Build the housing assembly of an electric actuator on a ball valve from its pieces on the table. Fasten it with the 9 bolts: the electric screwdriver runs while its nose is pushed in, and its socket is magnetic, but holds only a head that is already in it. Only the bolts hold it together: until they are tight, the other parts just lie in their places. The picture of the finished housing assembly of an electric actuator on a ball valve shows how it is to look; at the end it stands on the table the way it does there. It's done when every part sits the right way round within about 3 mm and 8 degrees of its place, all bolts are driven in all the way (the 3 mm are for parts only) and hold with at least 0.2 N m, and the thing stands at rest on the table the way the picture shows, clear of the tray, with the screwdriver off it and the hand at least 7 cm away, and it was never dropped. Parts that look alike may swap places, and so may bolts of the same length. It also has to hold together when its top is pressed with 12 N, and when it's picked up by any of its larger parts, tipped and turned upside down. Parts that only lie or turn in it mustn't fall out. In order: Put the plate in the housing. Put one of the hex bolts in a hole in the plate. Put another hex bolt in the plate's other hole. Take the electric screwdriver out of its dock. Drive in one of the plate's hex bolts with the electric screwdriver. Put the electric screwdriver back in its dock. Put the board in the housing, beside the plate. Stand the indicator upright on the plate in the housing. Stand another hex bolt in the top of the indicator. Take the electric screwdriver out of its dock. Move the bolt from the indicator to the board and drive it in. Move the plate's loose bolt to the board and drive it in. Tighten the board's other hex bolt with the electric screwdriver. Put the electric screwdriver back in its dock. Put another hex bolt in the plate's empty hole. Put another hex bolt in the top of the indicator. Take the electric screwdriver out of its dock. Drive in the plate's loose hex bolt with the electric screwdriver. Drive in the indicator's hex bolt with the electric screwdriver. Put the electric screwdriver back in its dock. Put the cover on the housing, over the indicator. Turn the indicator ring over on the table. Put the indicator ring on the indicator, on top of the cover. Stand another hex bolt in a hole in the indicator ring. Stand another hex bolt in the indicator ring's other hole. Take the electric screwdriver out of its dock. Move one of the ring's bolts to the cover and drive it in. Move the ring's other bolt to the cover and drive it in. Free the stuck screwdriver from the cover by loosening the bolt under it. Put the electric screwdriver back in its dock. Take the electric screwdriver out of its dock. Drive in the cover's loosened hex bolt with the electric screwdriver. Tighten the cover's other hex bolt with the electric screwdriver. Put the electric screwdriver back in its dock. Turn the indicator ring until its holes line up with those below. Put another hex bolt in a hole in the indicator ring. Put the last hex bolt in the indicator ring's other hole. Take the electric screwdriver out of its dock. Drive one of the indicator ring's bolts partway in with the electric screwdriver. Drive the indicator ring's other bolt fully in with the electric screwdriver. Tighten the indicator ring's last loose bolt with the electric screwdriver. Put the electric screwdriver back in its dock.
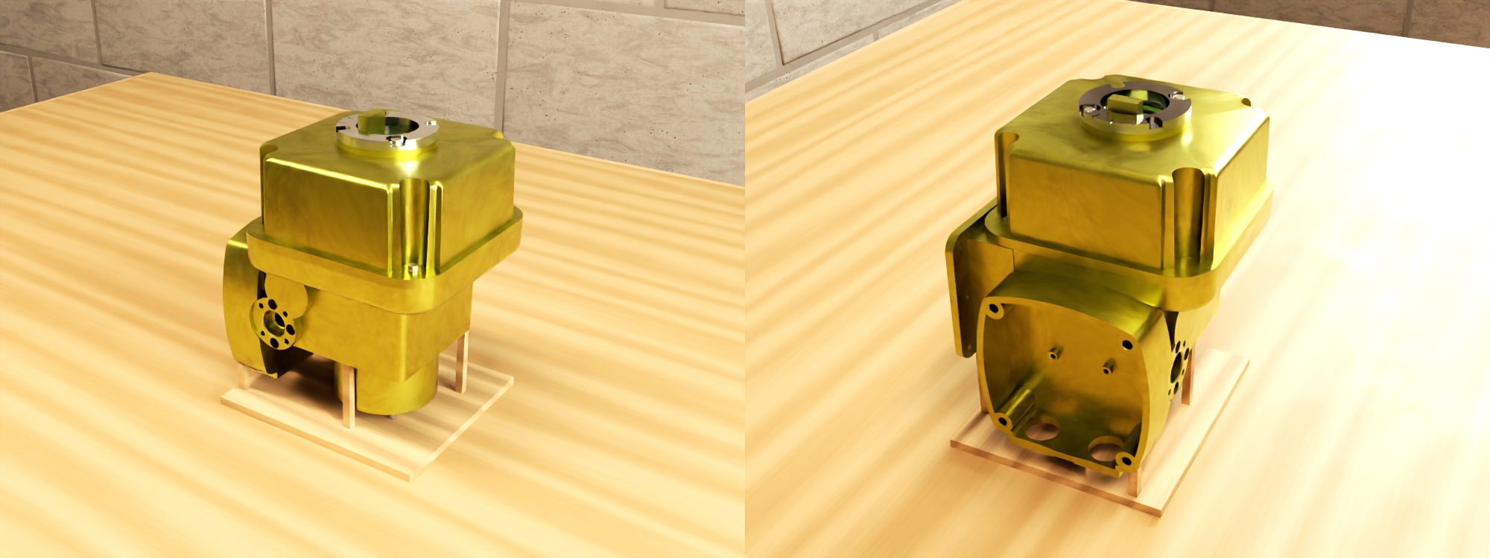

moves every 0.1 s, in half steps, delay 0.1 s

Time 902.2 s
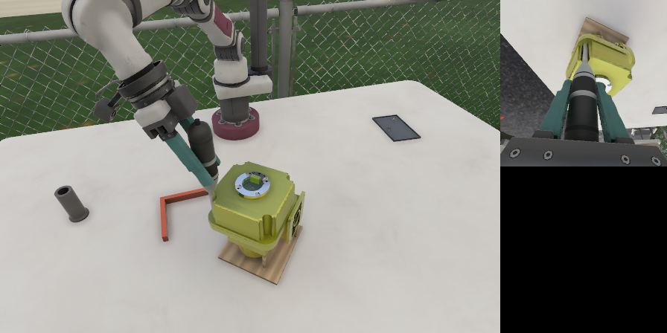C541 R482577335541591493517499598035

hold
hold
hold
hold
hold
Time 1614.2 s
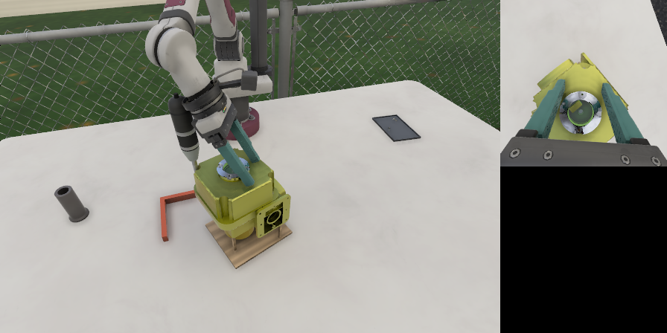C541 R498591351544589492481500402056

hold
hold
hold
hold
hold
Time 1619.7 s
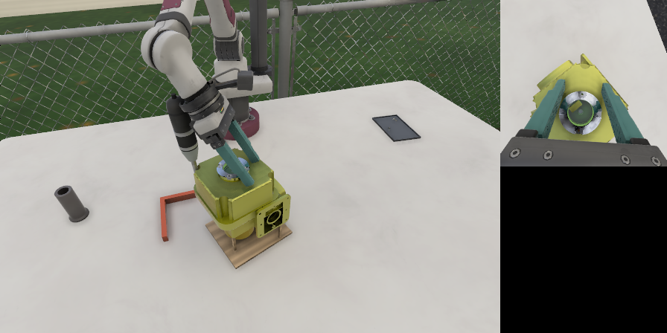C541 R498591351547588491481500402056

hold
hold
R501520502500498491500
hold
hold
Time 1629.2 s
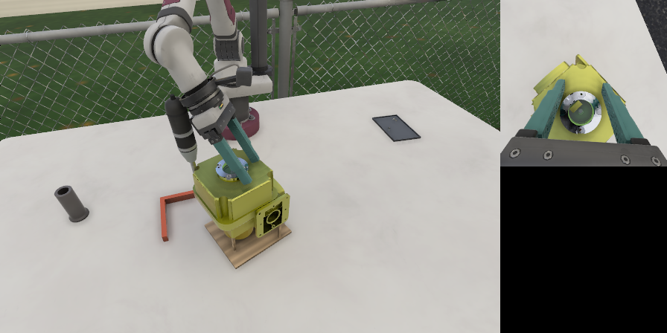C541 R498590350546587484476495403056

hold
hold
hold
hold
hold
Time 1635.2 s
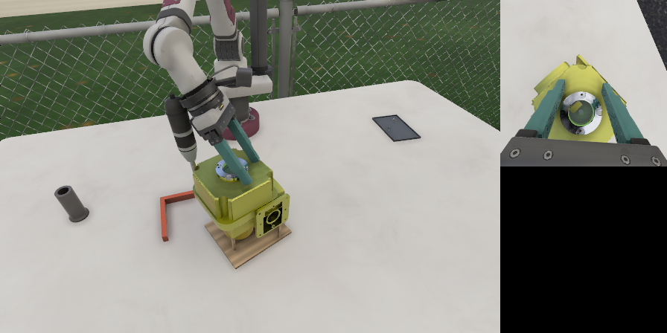C541 R498590350546587485477495403056

hold
hold
hold
hold
hold
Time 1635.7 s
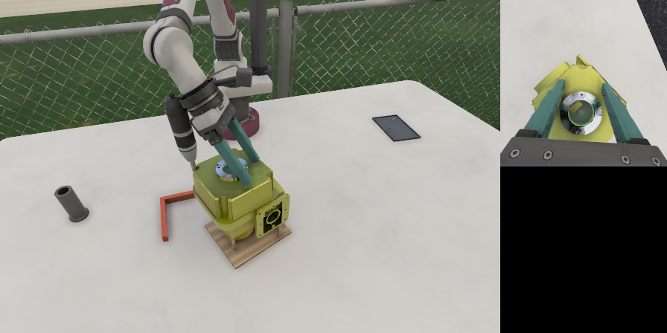C541 R498590350546587485477495403056

hold
hold
hold
hold
hold
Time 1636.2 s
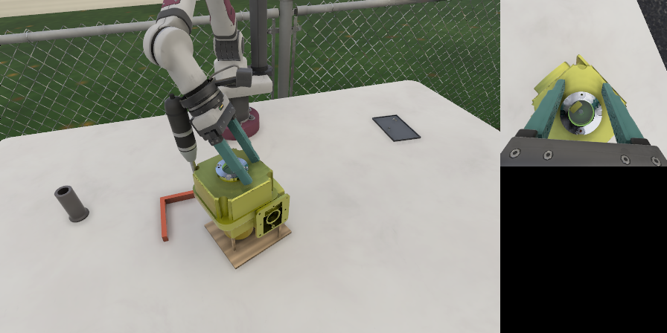C541 R498590350546587485477495403056

hold
hold
hold
hold
hold
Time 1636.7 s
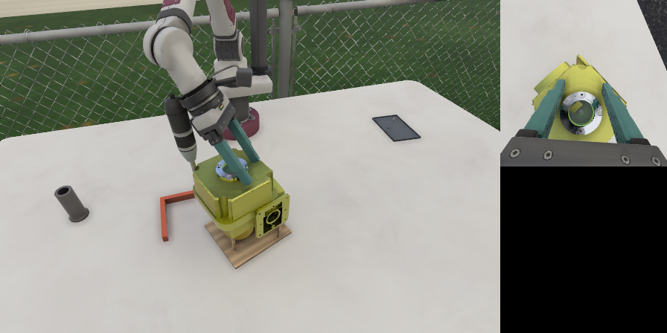C541 R498590350546587485477495403056

hold
hold
hold
hold
hold
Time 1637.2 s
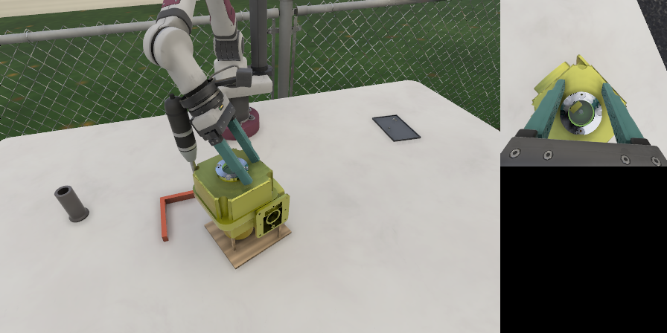C541 R498590350546587485477495403056

R498500501500498496500
R498498501502498499500
hold
R499496498503500501500
R500498500501500502500
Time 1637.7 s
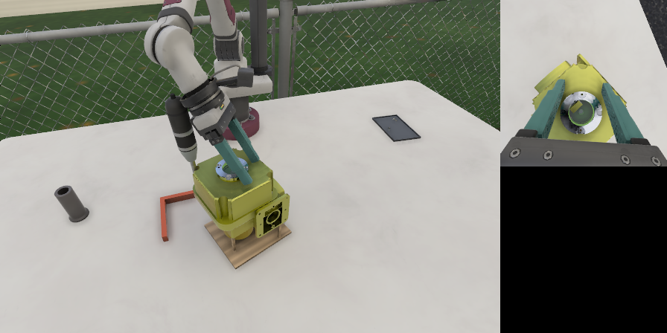C541 R498590350544588486477496403056

R500498500501498502500
R500498500
hold
R500500500500500500500
R500500500
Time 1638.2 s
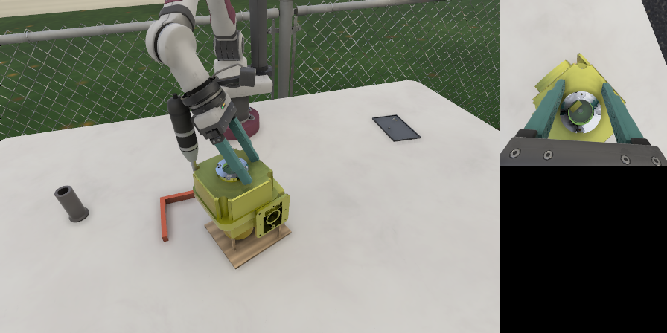C541 R498590350543589486477496403056

hold
hold
hold
hold
hold
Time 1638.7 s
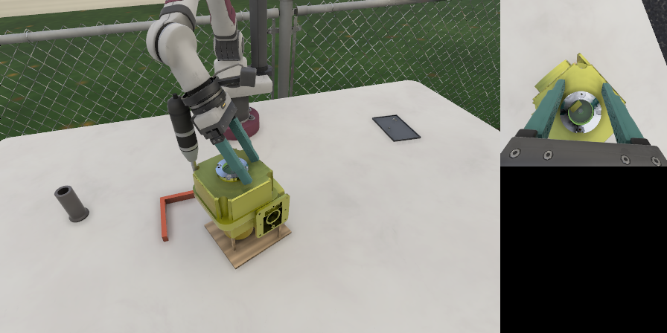C541 R498590350543589486477496403056

hold
hold
hold
R500500500502498499500
R498500501503498501500
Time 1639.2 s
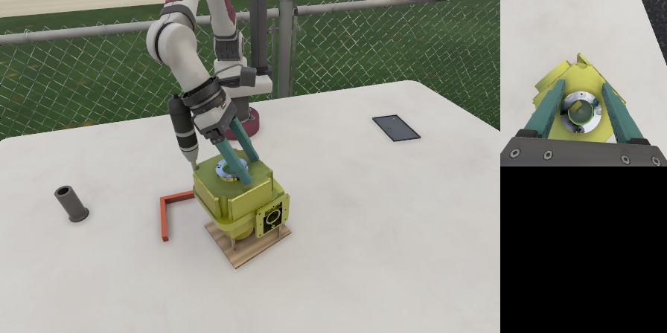C541 R498590350543589487478496403056

R496502502504498503500
R499502503505496502500
R499500503505496502500
R497500504505496502500
R497500504505496502500
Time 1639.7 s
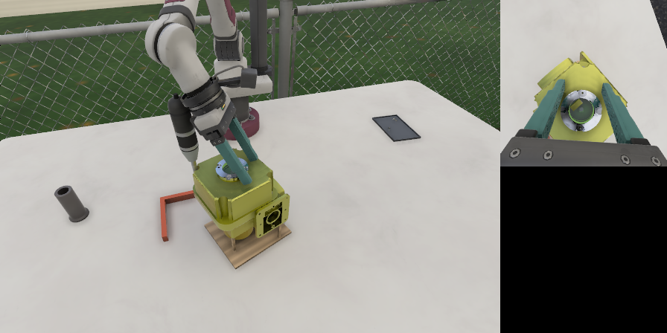C541 R497590351542590492481500402056

R497502504504496503500
R499502503504496503500
R498502501
R500504500
hold
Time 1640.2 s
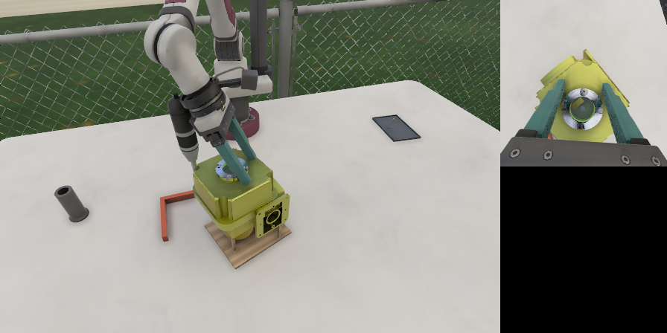C541 R497590352541591495483502401056

hold
R500502500
R500504500
hold
R500506500
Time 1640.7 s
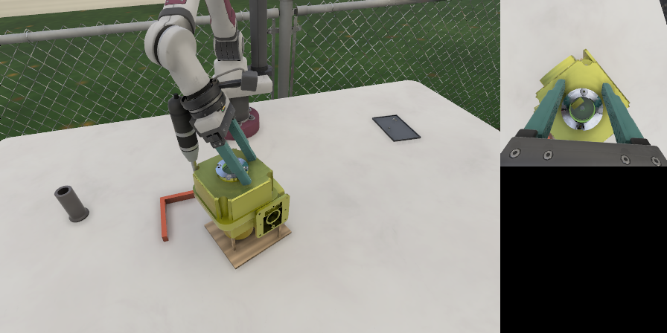C541 R497591352541591495483502401056

hold
hold
hold
hold
hold
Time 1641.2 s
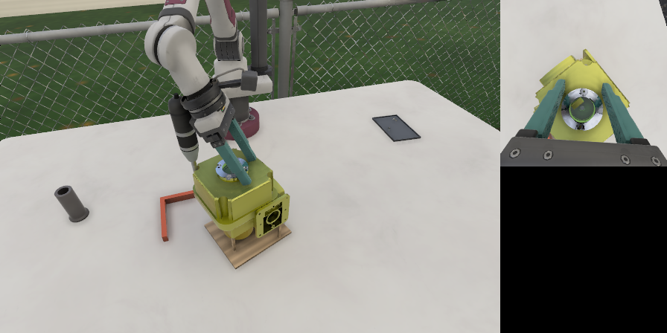C541 R497591352541591495483502401056

hold
hold
hold
hold
hold
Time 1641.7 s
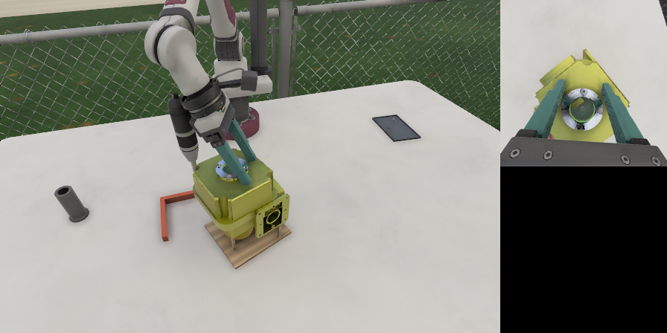C541 R497591352541591495483502401056

R500508500502500499500
hold
R500510500502500499500
R500512500501500497500
hold
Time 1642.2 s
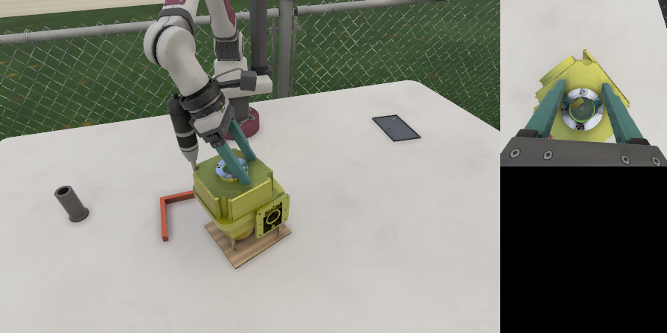C541 R497591352542591494483501401056

R500514500503500496500
hold
hold
hold
hold
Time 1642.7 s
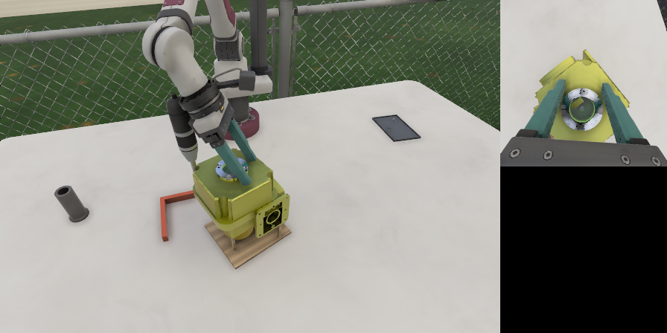C541 R497591352542590494483502401056

hold
hold
hold
hold
hold
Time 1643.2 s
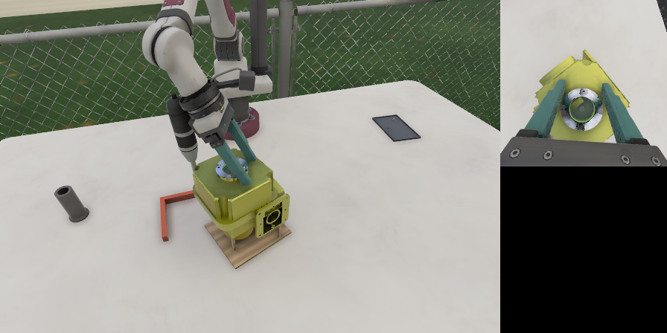C541 R497591352542590494483501401056

hold
R500514500503500496500
R500514500502500495500
hold
R500514500502500495500
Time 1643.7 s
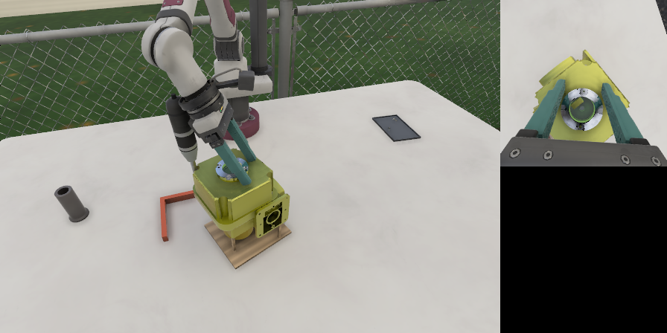C541 R497591352543590494483501401056

hold
hold
hold
hold
hold
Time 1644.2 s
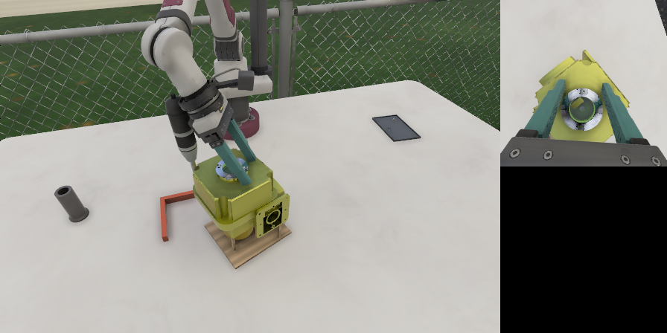C541 R497591352543590493483501401056

hold
hold
hold
hold
R500514500503500494500
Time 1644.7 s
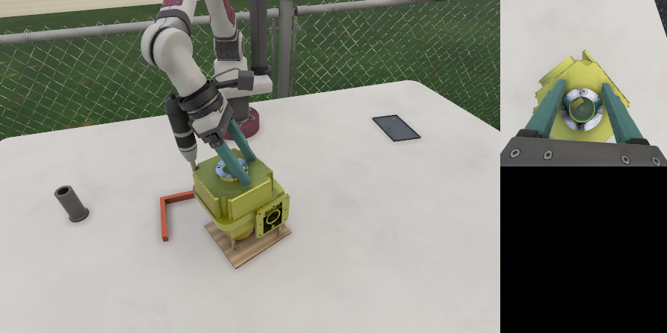C541 R497591352543590493483501401056

R501514502502500492500
hold
R501514502502498492500
hold
R501514502502500492500
